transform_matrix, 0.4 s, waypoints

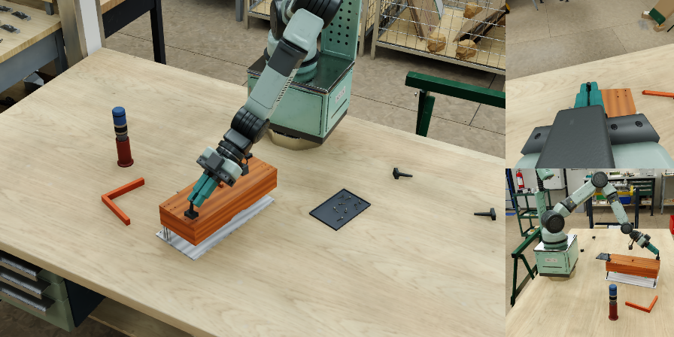R 605 13 176, 78 -23 -57, -17 -97 16, 7. Camera 1664 733 1239, -70 -38 -61, -47 88 0
matrix: 0.597 -0.170 0.784 0.605 0.031 -0.972 -0.235 0.013 0.802 0.164 -0.575 0.176; gripper: 0.007

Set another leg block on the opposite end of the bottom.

matrix: 0.611 -0.154 0.776 0.605 0.039 -0.974 -0.224 0.011 0.790 0.167 -0.589 0.173; gripper: 0.000
